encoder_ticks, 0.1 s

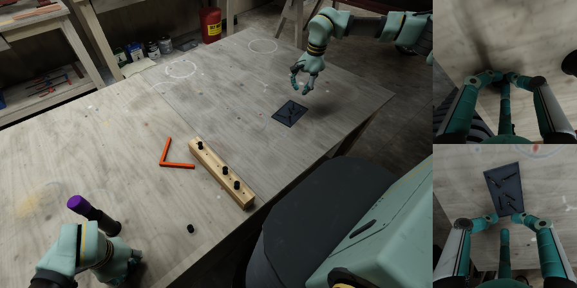R joints 90 62 -96 88 -121 101 -150, 504 -429 128, 0 1 -100, 82 -58 0, 27, tips 0 -22 146, 19 10 146, -19 11 146. L joints 79 72 -104 110 -125 81 34, 392 405 14, 0 -1 -100, 96 26 0, 9, tips 0 11 146, 12 -6 146, -12 -6 146. Torso joints 331. Base. Camera 151 245 661, 51 -35 -78, -61 -79 -5
3075,2753,959,3050,672,3202,341,27,0,-22,146,19,10,146,-19,11,146,2942,2864,868,3305,622,2965,2432,9,0,11,146,12,-6,146,-12,-6,146,331,0,0,2048

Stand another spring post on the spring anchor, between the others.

3075,2754,959,3051,672,3201,342,28,0,-22,146,19,11,146,-19,11,146,2968,2875,875,3322,626,3000,2419,0,0,9,145,7,-4,143,-8,-4,144,331,0,0,2048
